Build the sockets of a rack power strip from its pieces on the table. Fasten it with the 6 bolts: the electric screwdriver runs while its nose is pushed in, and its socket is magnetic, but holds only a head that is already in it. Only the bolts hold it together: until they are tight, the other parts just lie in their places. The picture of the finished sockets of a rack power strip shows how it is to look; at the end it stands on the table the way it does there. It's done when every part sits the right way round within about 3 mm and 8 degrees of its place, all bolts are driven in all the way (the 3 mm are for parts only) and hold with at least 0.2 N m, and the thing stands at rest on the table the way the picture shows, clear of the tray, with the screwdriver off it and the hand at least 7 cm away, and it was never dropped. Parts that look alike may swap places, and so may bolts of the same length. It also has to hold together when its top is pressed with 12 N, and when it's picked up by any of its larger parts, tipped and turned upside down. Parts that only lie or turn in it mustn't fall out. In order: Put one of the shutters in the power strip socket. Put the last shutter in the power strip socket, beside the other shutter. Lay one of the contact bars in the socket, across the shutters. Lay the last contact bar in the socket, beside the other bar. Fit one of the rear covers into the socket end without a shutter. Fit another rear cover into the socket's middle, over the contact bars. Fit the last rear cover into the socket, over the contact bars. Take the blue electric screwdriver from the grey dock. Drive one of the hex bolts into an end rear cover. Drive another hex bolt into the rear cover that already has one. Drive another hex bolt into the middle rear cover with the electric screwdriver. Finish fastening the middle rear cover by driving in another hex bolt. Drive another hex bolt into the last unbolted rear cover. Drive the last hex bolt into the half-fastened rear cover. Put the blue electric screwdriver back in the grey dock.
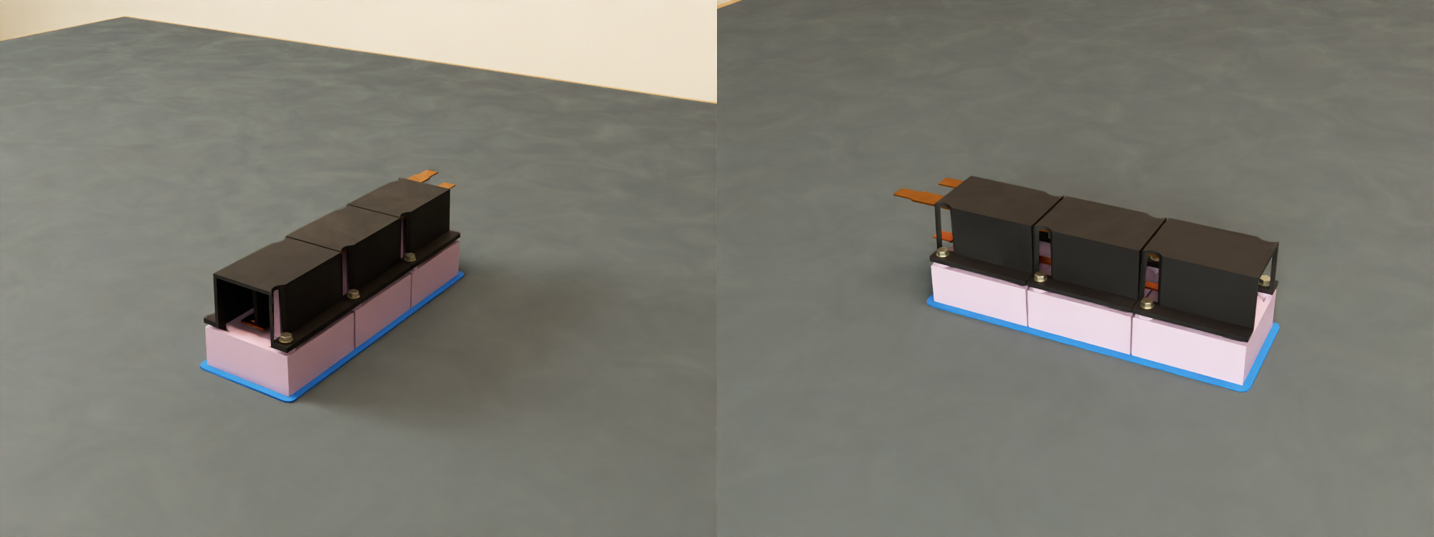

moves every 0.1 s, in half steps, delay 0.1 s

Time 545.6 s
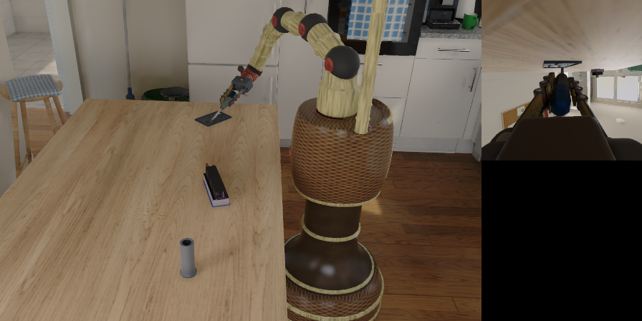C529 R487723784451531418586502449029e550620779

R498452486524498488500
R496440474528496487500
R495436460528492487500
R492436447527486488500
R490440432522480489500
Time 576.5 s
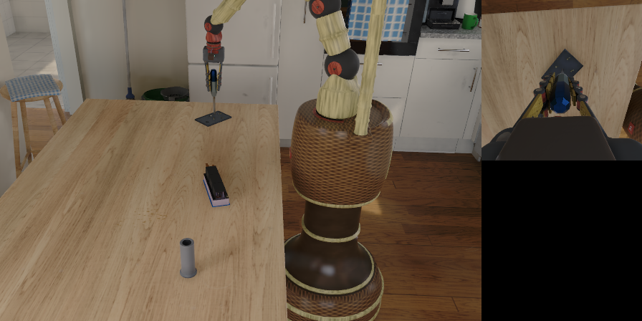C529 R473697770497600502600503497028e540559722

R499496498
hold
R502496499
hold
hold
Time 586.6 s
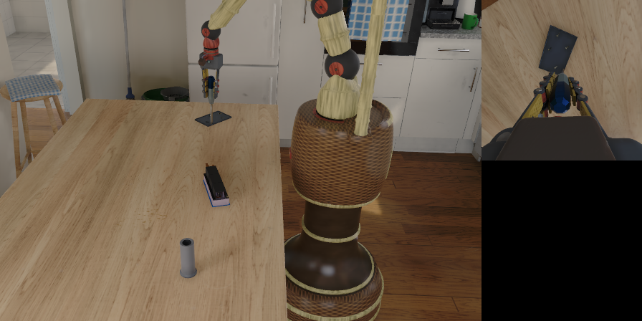C529 R473698753495600496593503463028e540557716

R524498550463514518500
R530504554460514518500
R530512551460512521500
R527516548461510522500
R524522547461506522500
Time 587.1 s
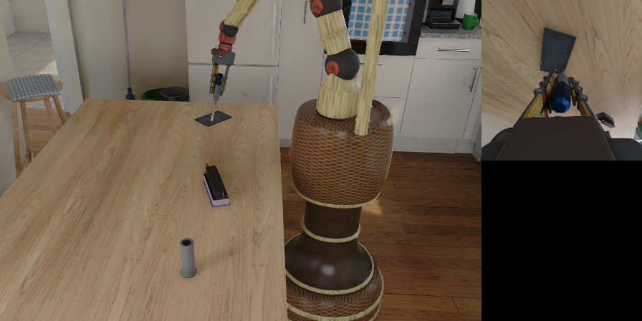C529 R479701766476590463587503451028e546565737

R523528549461502522500
R524534547460500524500
R525534542460502524500
R524536537461502522500
R517538535461500522500
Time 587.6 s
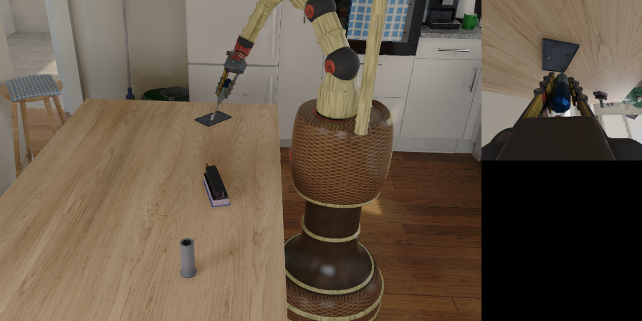C529 R484711778460564434586503449028e549589762

R510542531463500521500
R509546526463502521500
R510538518470502517500
R509526508479502512500
R506510500490502506500
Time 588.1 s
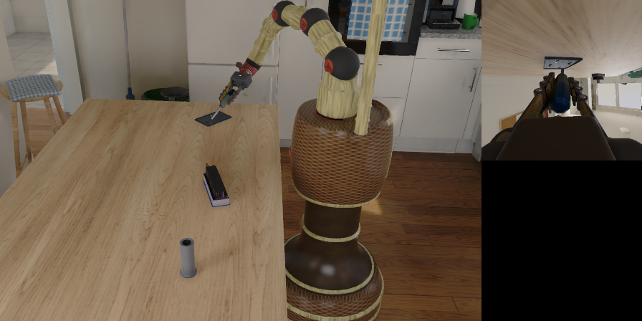C529 R486722785451534420586502449028e551619777

R505502496497500503500
hold
R502496499500500500500
hold
hold
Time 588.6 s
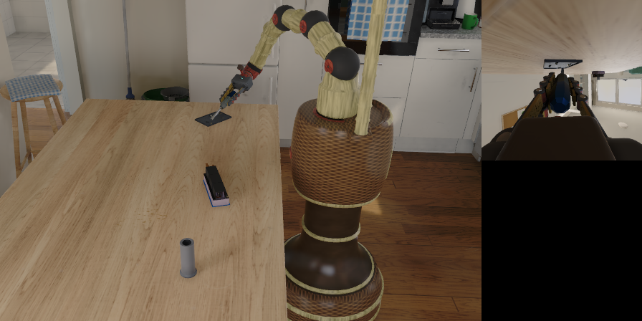C529 R487723784451533419586502449028e551621778

hold
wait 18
R505496496
R508498491
R508502485
R507502484
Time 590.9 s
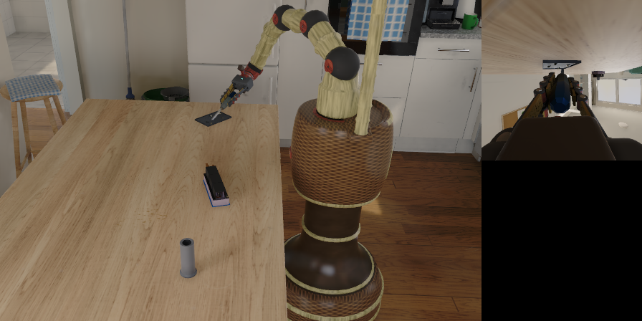C529 R488724783451533419586501448028e551620777

R503502485
R500502484
R497500484
R497500484
R497498484
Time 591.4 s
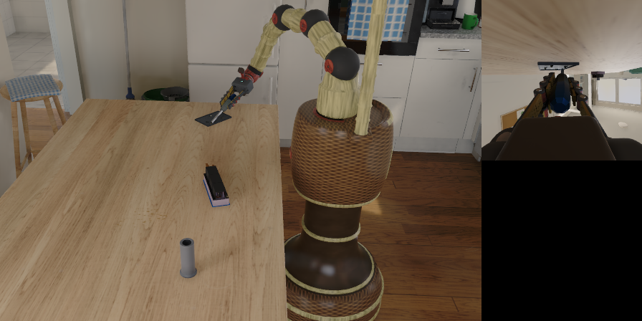C529 R487725779451532419586501448028e550620777

R497498484
R497496487
R497496490
R498496491
R499496493
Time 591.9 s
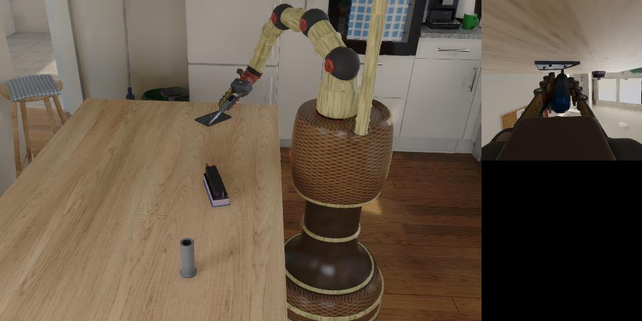C529 R486725776450532419585502448028e549619776

R500496494
hold
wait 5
R500498497
hold
R499496496
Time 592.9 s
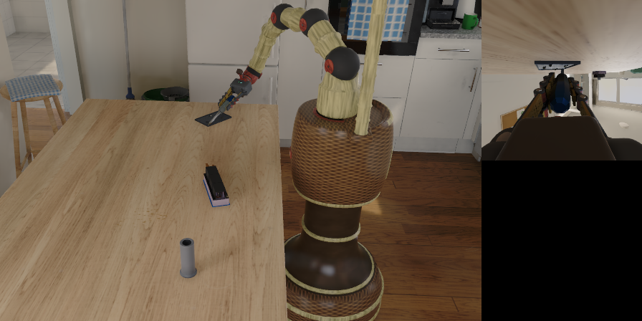C529 R485725776450531419585501448028e549619775

hold
R498496494
hold
R496498493
hold
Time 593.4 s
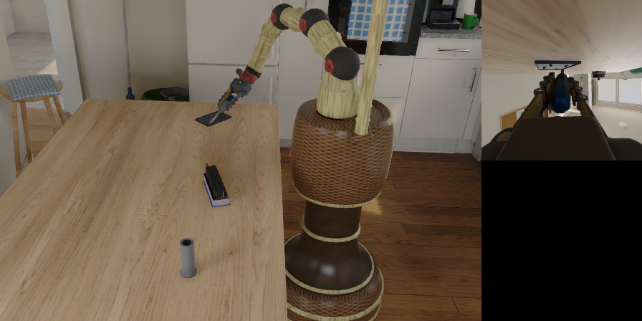C529 R485725776451532419586501449028e549619775

R495498491
hold
hold
R498500494
R500500494
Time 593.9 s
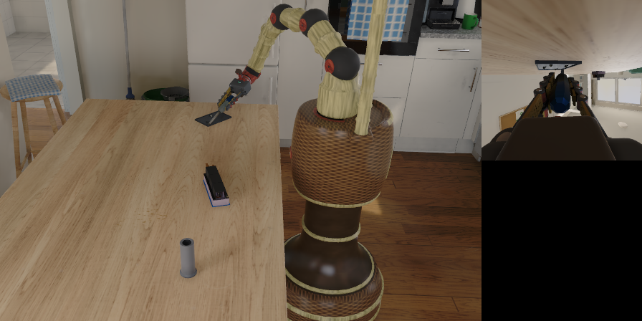C529 R485725776451532419586501449028e548619775

R500498497
R503496500
R505494506
R508492512
R508490519
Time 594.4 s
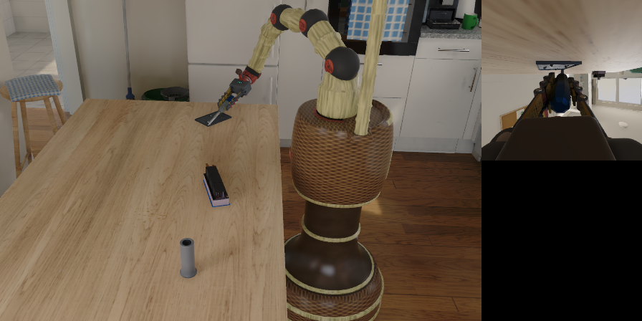C529 R485725777451532419586501449028e549619776

R511490522
R511490525
R508490525
R506490519
R503492510
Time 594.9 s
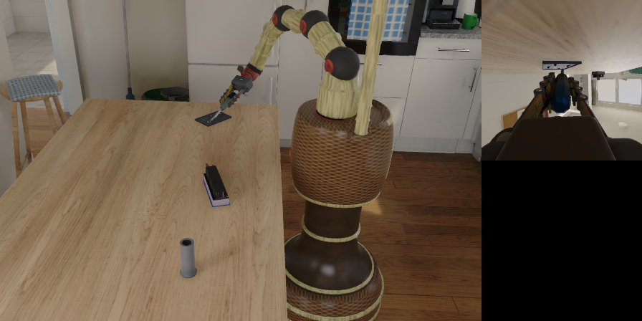C529 R487723784451533419586501449028e551621778

R504494505
hold
hold
hold
hold
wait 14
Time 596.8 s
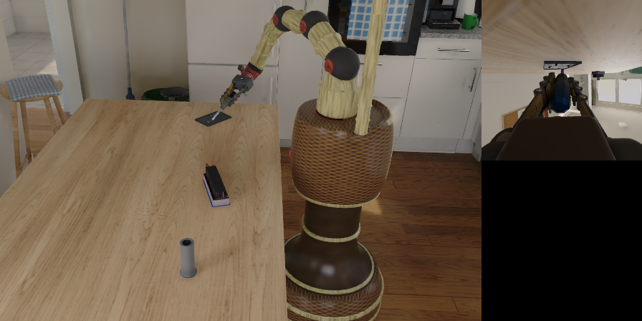C529 R487723785451533419586501449028e551621778

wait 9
R502492496
R500486494504500499500
R499476493512500495500
R498460491519498489500
R497446481525498487500
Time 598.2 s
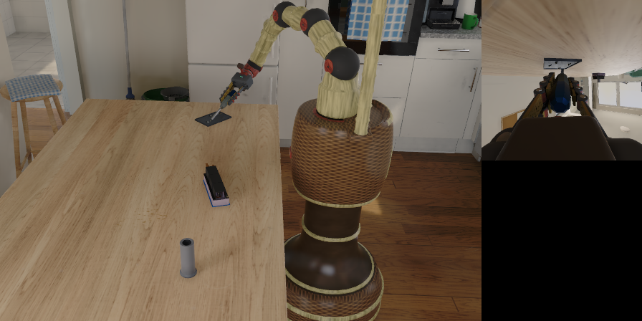C529 R487718783453543423586502449028e551612775

R496438467527498485500
R496436451527498485500
R494436434522496486500
R496440417519494489500
R495444405515494490500
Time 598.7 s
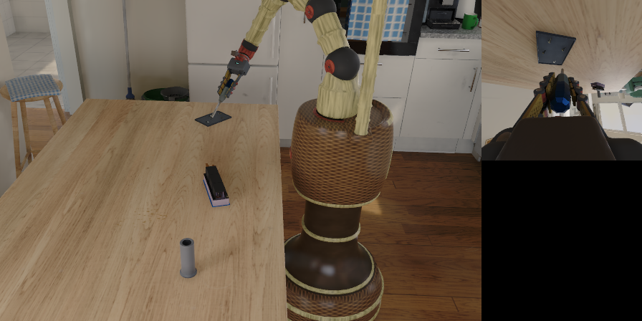C529 R485705769460563433587503451028e550581757

R496448399514494491500
R497452398514494491500
R499458399514494491500
R499462399512494492500
R499466396512494492500
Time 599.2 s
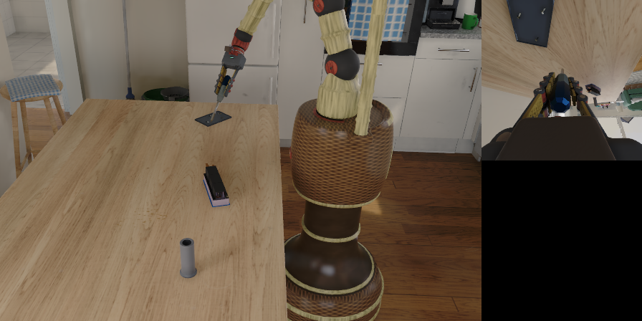C529 R484694743469575441589502455028e551561734

R499468393512496492500
R502468391515496493500
R503470392515494493500
R503470395513494494500
R499470396512494492500
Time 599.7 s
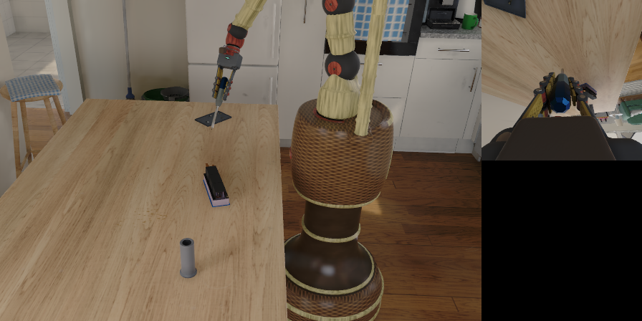C529 R484687715476584452591502459028e556548711

R496470393512496492500
R493474393515496493500
R496476393513494494500
R497478395513494494500
R497480395513496494500
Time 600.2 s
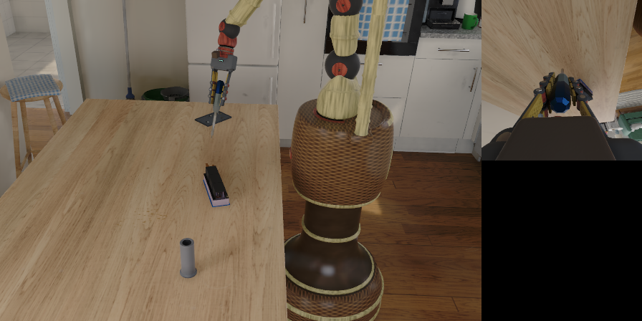C529 R482682686484592464593501464028e561541692

R497482395513496494500
R496482393512496495500
R499486391513496494500
R499488391513494494500
R501490389513494494500
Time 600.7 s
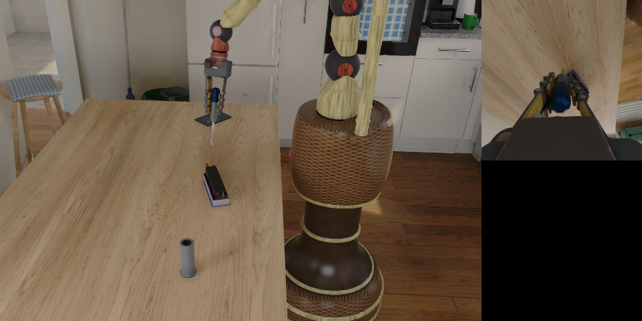C529 R482679654492597479595501468028e562539679

R499492391512496495500
R499494393512496495500
R499498396512496495500
R500502398513496494500
R503506398513496494500
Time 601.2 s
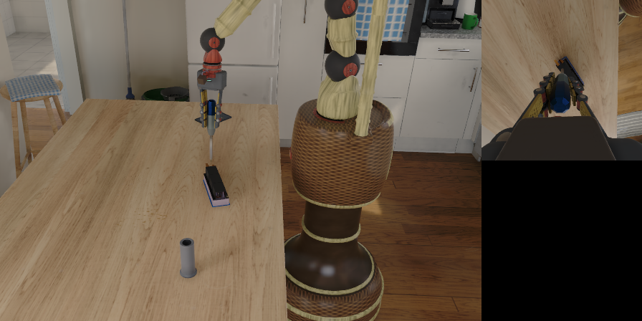C529 R481679629497600491596500472028e555542664

R503506395512496495500
R503508398512496495500
R505510412510496497500
R506510430507496496500
R505506454504498499500
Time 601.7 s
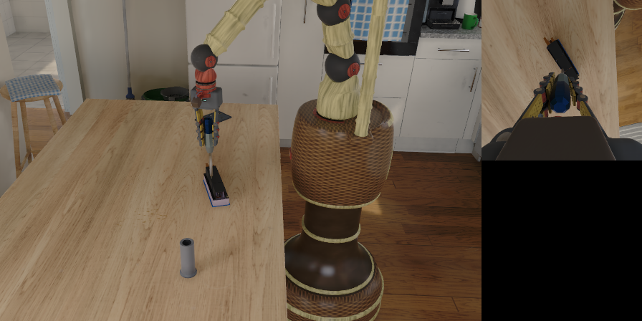C529 R481683603502600503597499475028e548550648

R505500475503500500500
R505496490500500500500
hold
hold
hold
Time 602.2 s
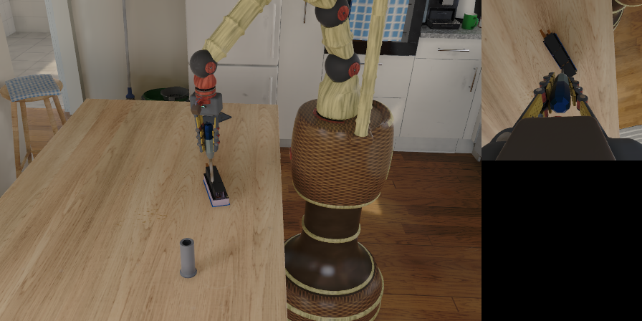C529 R482683600502600504597499475028e547551645

hold
hold
hold
hold
hold
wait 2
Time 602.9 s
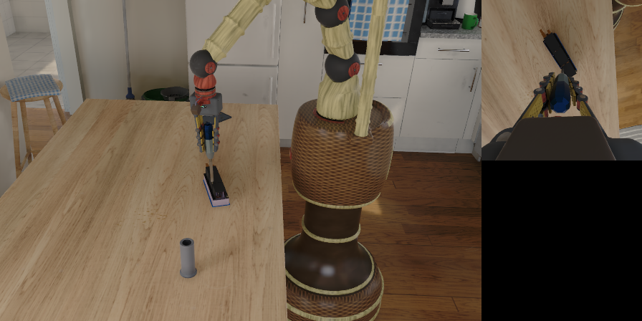C529 R482683600502600504597499475028e547551645

hold
hold
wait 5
R501496502
R498500504
R495504504
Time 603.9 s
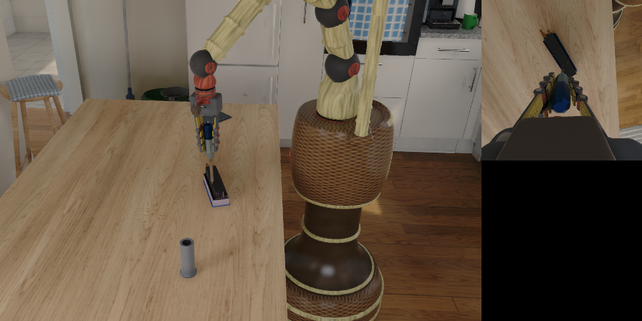C529 R482684600502600504597499475028e547551645

R495512504
R497520503
R503522503
R505516503
R505508503
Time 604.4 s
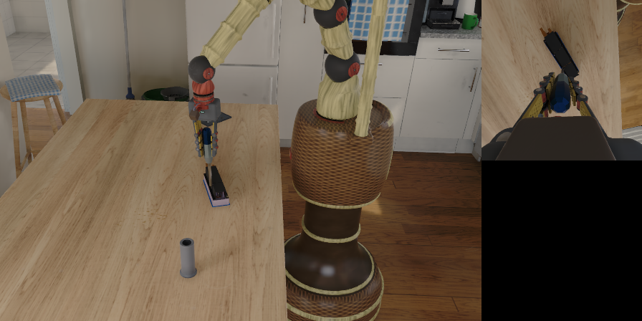C529 R481689600502600505597499475028e544554644

R505502503
hold
hold
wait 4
R503498503
R501502504
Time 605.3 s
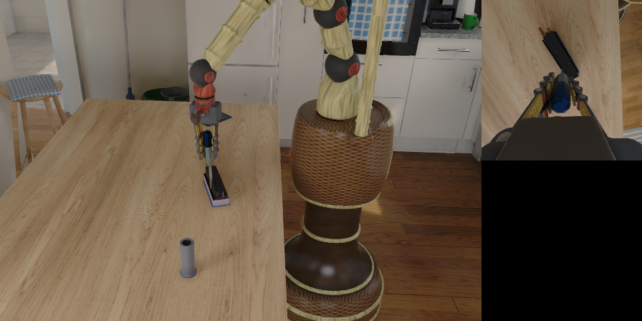C529 R481691600502600504597499475028e544554643

R501502504
R500500503
R503496503
hold
hold
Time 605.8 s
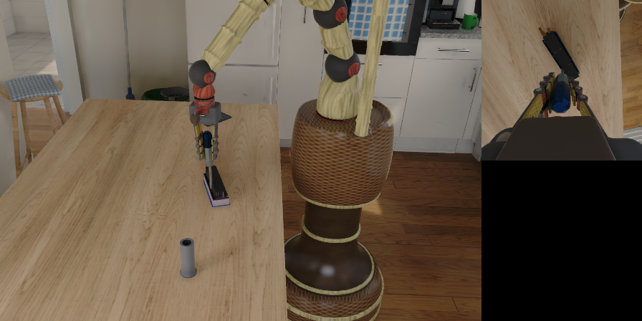C529 R481691601502600504597499475028e544554643

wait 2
R501496502
hold
R500496503
R500498506500500500500
hold
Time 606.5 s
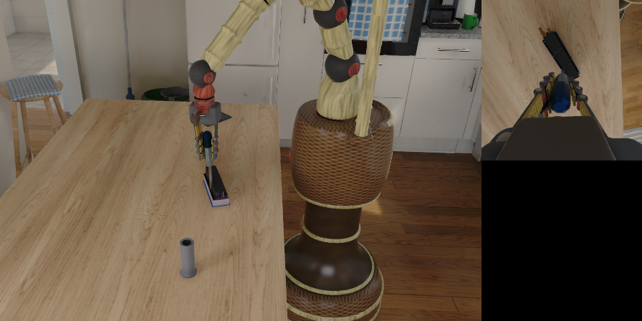C529 R481692601502600504597499475028e543555644

R504496505
R505494503
R504496499
R502496499
R498496501
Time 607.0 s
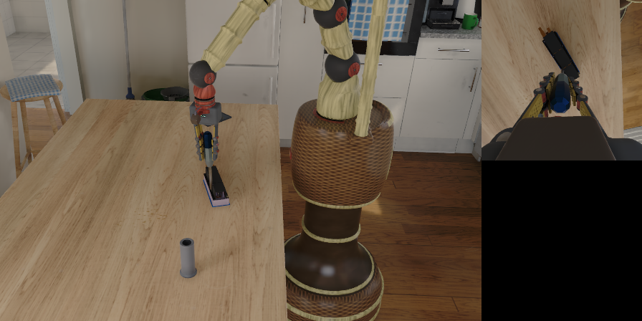C529 R481692601502600504597499475028e544555643

R498494504502500499500
R501494507
R504494507
R507494505
R507494502
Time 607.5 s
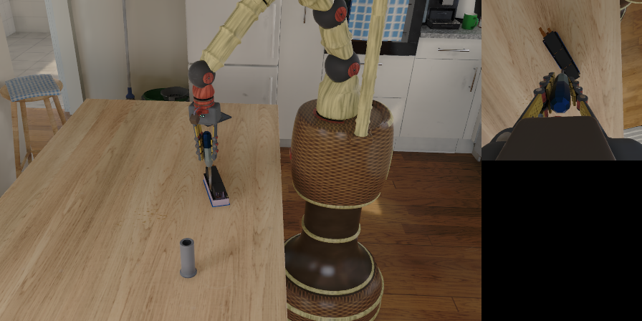C529 R481692601502600504597499475028e544554644

R506496498
R503496497
R497496500
R496496501
R498494507
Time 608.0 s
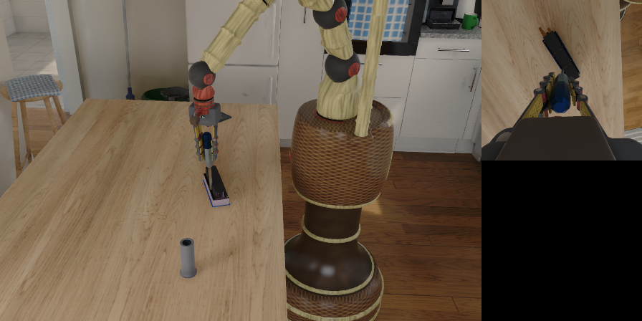C529 R480692600503600505597499475028e543555643

R502494509
R506494508
hold
R504494502
R502494499
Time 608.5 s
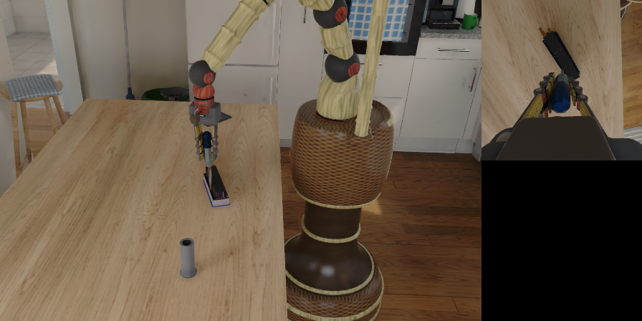C529 R481692601502600504597499475028e543555644

hold
hold
hold
hold
hold
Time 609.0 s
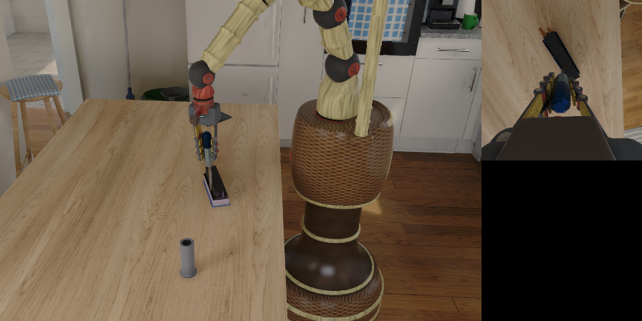C529 R481692601503600505597499475028e543555643

R503496503
R501500502
hold
R503500503
R503500503
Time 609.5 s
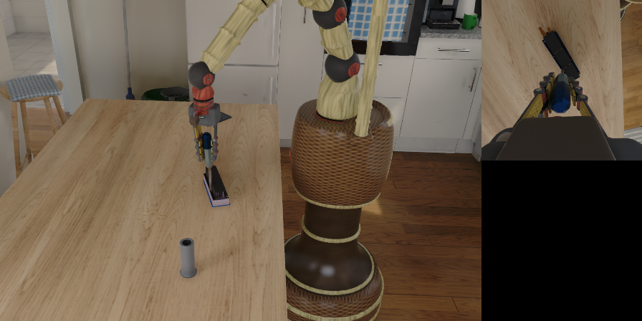C529 R481693601503600504597498475028e543555643

R503494503
hold
hold
hold
hold
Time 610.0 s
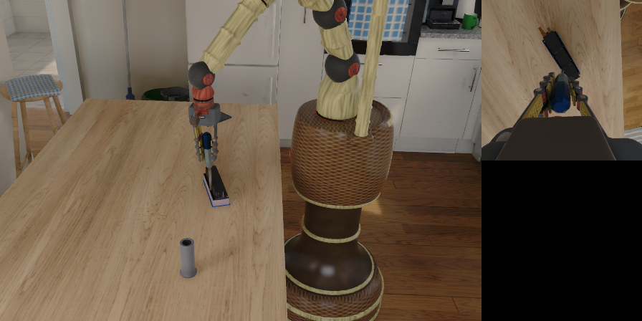C529 R481693601503600504597498475028e543555643

hold
hold
hold
R504496505
hold
